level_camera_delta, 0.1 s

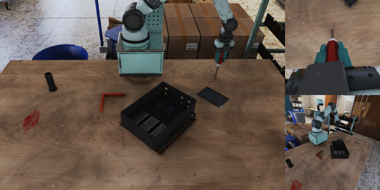R 446 749 1124, 0 100 -1, -99 0 -14, 27. Camera 897, 0 67 74, 100 0 0

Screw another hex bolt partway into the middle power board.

R500500500500500500473
